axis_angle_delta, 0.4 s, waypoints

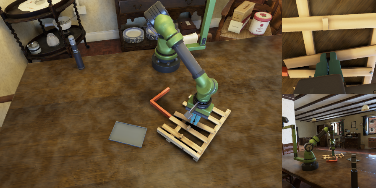R 438 30 792, -2 -2 -100, 65 76 -3, 7. Camera 884 -242 1508, -66 6 -74, 14 99 -4

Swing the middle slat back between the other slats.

position: 0.0 0.0 0.0; rotation: -0.39 0.80 0.45 0.1; gripper: 2.4
